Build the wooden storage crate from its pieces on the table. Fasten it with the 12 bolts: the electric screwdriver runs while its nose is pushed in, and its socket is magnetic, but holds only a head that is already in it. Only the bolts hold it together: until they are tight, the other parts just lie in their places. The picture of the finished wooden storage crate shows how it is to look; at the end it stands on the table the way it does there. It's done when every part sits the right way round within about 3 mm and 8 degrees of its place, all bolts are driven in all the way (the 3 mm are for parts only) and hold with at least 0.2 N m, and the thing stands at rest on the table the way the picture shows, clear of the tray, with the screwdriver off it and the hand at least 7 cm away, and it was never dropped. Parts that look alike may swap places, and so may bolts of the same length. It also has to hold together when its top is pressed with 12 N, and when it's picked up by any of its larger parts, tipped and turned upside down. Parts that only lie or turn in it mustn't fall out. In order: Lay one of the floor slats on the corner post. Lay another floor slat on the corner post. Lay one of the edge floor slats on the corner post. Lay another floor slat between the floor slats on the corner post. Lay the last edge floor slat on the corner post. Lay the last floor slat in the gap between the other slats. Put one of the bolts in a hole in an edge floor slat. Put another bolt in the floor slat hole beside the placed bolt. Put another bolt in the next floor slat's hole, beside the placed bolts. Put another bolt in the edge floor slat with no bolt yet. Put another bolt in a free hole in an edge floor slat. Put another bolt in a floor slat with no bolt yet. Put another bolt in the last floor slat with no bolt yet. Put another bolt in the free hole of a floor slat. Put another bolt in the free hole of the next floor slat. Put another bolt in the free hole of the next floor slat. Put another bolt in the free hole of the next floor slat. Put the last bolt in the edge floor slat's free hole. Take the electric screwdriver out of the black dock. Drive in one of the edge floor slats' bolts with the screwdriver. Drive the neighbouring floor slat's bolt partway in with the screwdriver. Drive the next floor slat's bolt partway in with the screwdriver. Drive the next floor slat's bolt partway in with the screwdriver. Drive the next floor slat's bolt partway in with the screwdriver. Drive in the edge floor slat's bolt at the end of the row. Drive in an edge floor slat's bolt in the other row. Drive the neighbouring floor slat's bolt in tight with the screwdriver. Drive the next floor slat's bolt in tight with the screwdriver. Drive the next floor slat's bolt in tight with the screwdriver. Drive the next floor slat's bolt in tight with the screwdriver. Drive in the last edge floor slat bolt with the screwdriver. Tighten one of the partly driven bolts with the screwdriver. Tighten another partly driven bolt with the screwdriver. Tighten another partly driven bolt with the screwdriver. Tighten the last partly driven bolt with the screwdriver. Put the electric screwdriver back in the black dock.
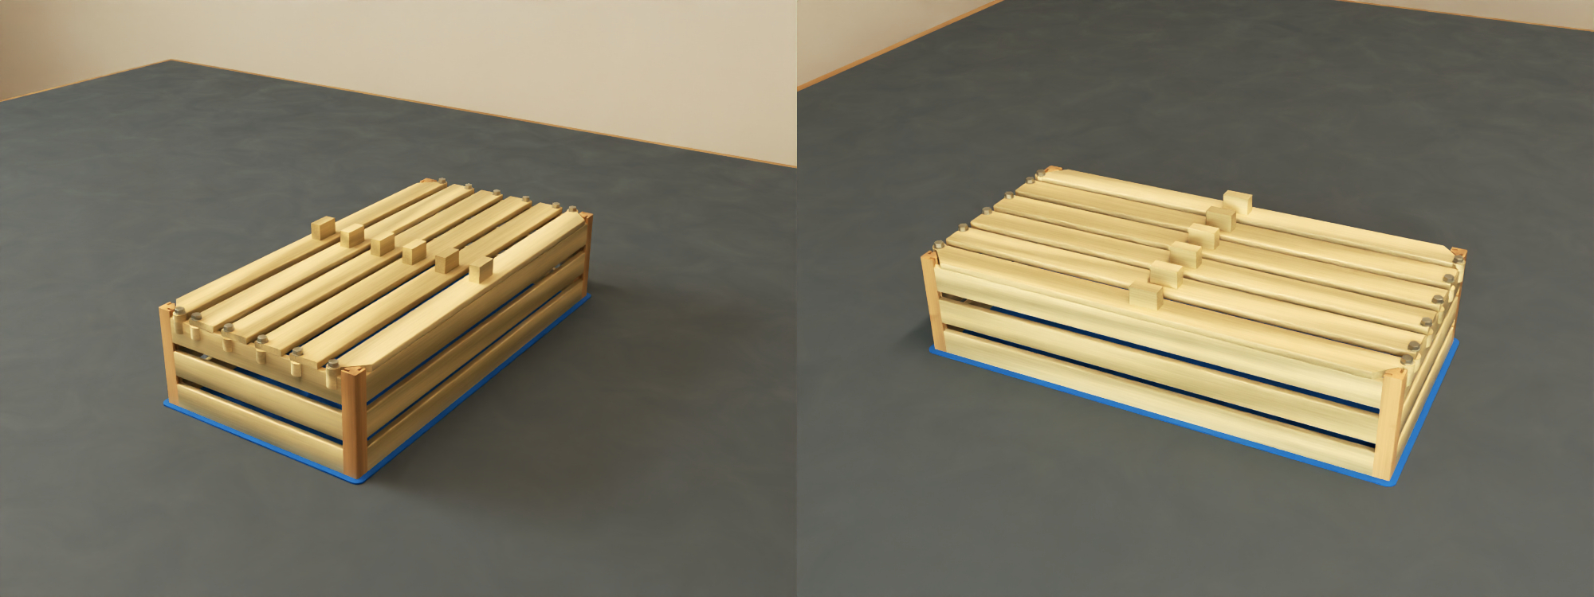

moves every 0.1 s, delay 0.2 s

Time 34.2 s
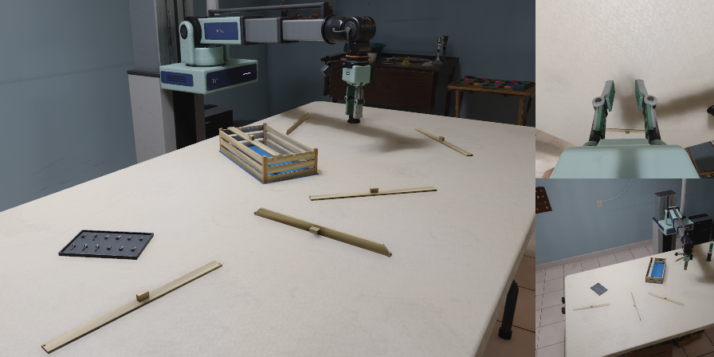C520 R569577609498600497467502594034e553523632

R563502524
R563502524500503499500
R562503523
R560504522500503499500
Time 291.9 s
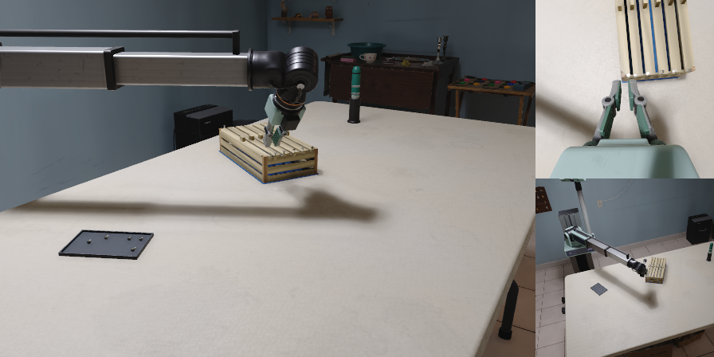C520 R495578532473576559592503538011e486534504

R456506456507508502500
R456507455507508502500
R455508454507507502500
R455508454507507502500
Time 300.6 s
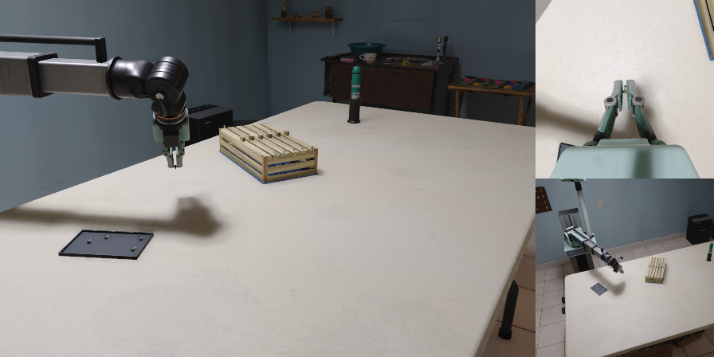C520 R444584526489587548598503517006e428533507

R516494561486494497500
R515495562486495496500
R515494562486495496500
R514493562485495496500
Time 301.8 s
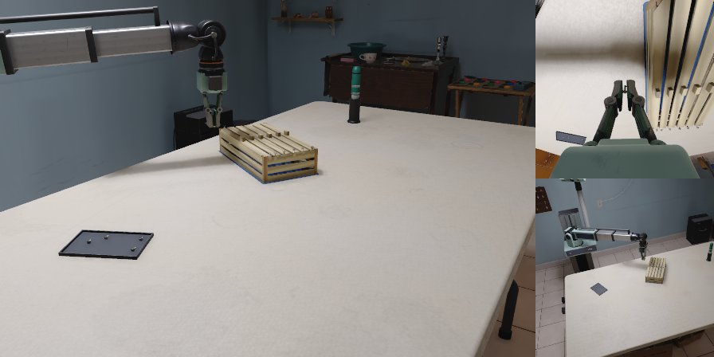C520 R460577589498600495594504534006e439523588

R512500551488495495500
R511504546490496495500
R510507540491497496500
R508510532493497496500
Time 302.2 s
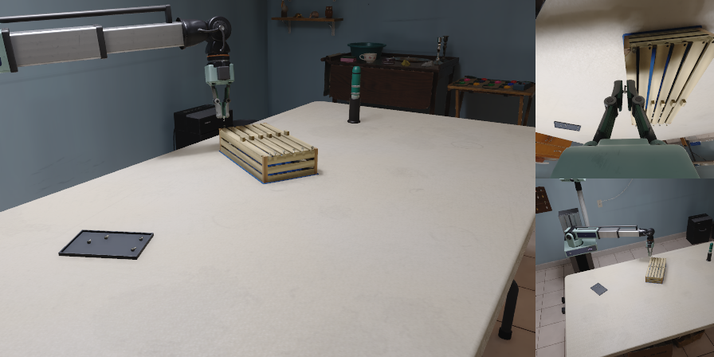C520 R465576608505598480592504539006e441524612

R506512525494497497500
R504513516496498498500
R503513509497499499500
R502511503
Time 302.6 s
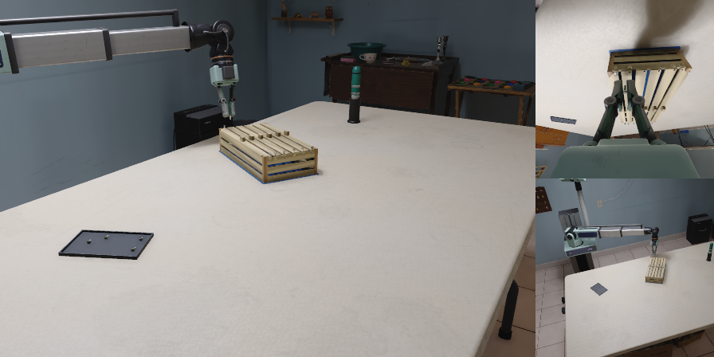C520 R467579619509595472591504542006e442528624

R501508500
R500505500
R500504500
hold
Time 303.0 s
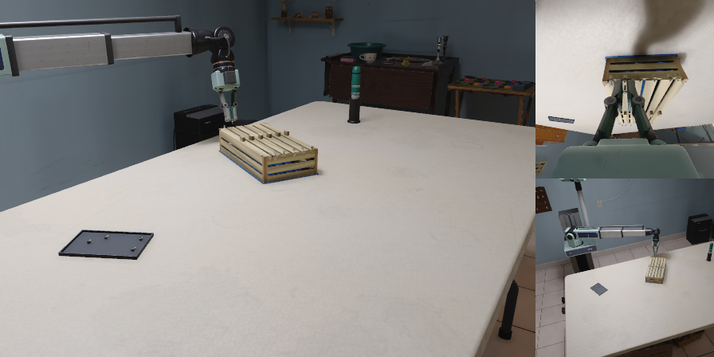C520 R468583620510595470590504543006e442531626

R500502500
hold
R500501500
hold
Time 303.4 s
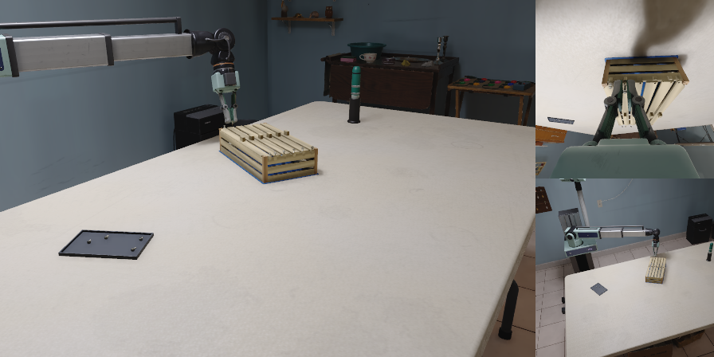C520 R468584620510595470590504543006e442532626

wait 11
R499502500
R499505499
R499506499
R500504500
R501502501
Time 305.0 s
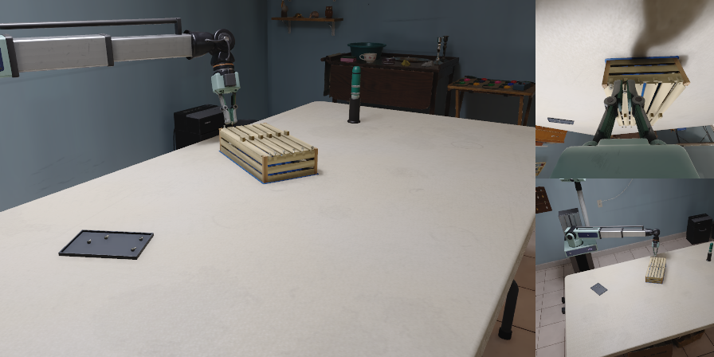C520 R468585620510595470590504543006e442533625

R501502501
hold
hold
R500501499
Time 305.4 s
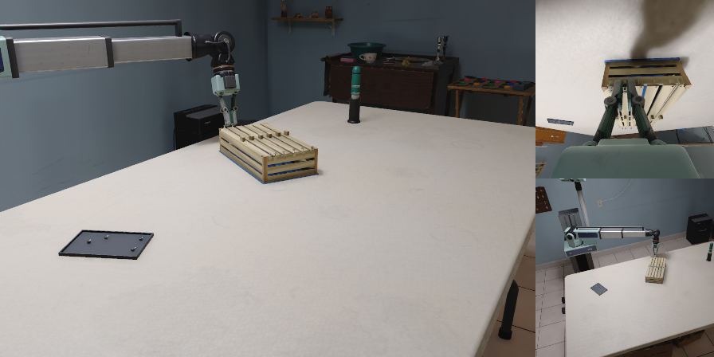C520 R468586620510595470590504542006e442534626

hold
hold
hold
hold
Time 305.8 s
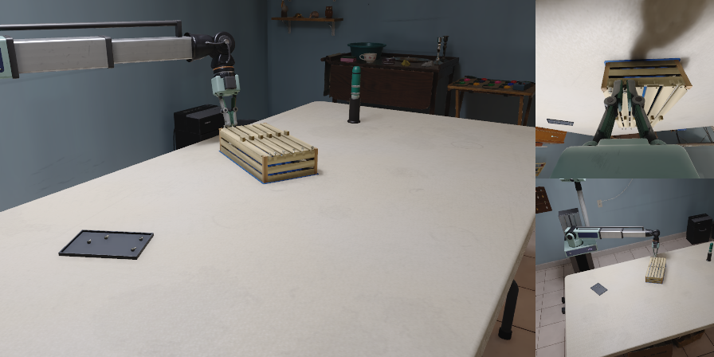C520 R468586620510595470590504543006e442534625

hold
hold
hold
hold
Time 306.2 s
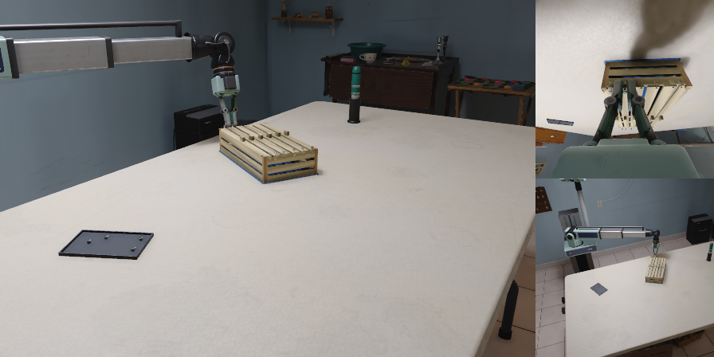C520 R468586620510595470590504543006e442534625

hold
hold
hold
hold
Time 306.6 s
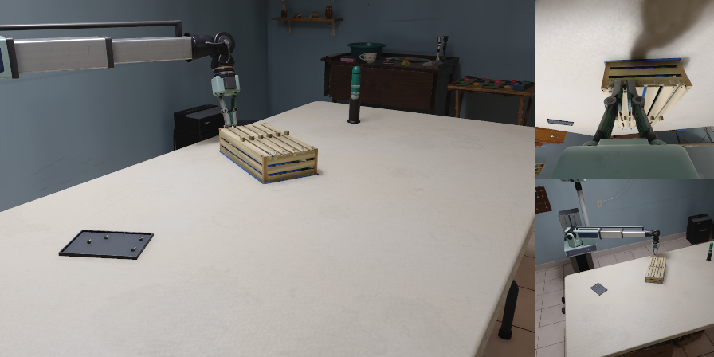C520 R468586620510595470590504543006e442534625

hold
hold
hold
hold
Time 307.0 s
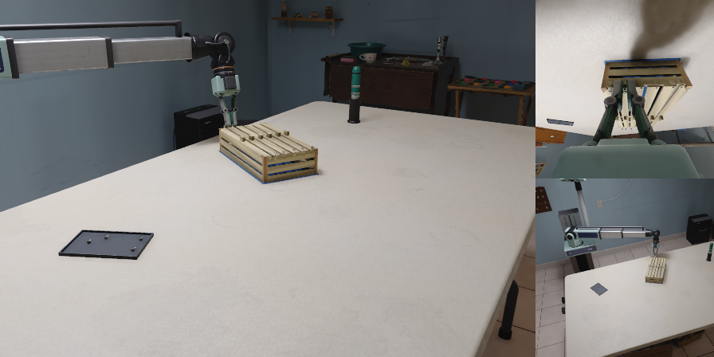C520 R468586620510595470590504543006e442534625

hold
hold
hold
hold
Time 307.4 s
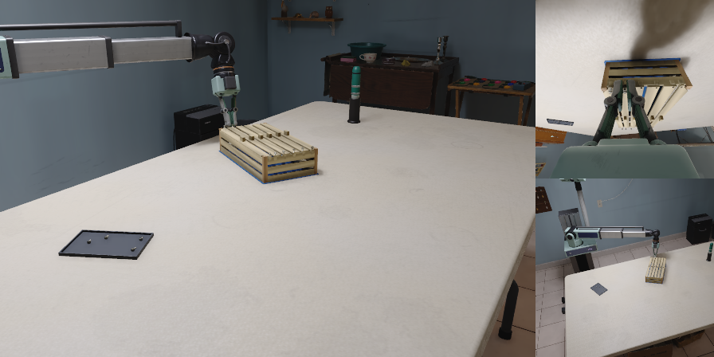C520 R468586620510595470590504543006e442534625

hold
hold
hold
hold
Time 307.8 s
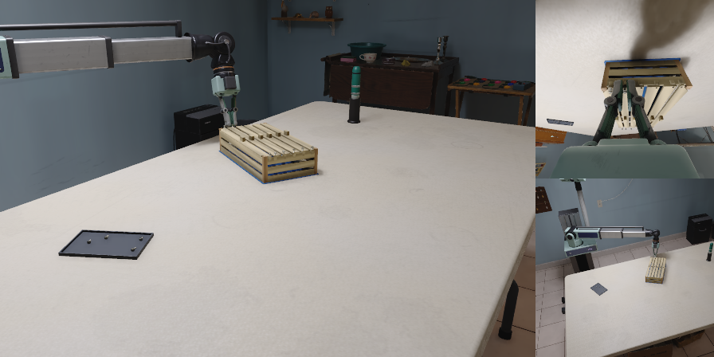C520 R468586620510595470590504543006e442534625

hold
hold
hold
hold
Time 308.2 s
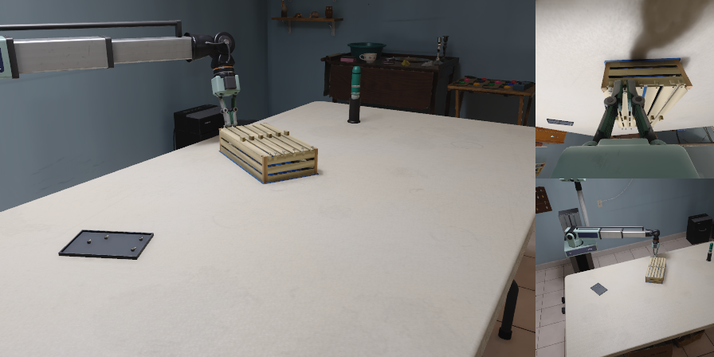C520 R468586620510595470590504543006e442534625

hold
hold
hold
hold
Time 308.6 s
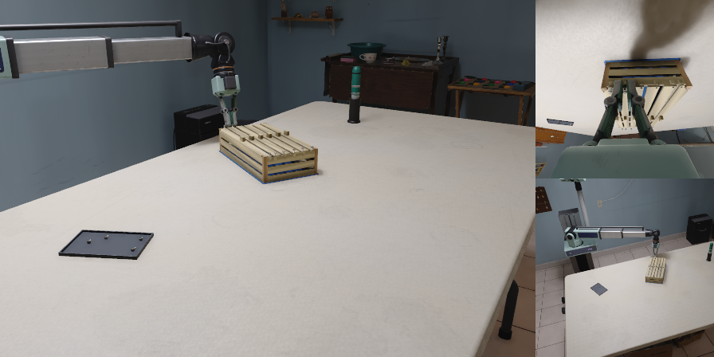C520 R468586620510595470590504543006e442534625

R500500500500500500515
R500500500500500500505
hold
hold
